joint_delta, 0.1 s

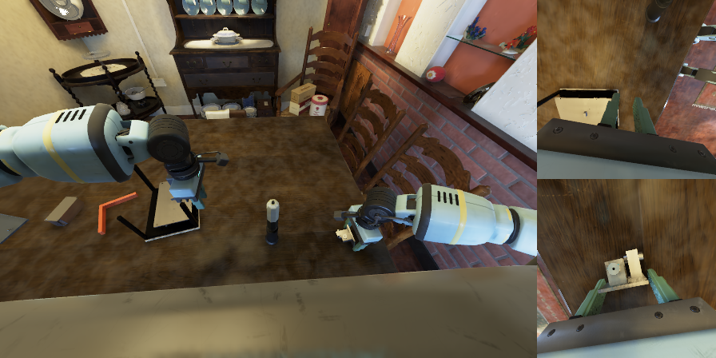R joints 76 61 -94 112 -116 68 -37, 371 -311 26, -1 0 -100, 100 6 -1, 70. L joints 110 40 -100 113 89 -82 163, 429 164 214, 0 0 -100, -100 0 0, 24. Torso joints 476. Base. Camera 142 -5 633, 64 -4 -77, -6 -100 0

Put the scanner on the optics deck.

R489491497485490489500500
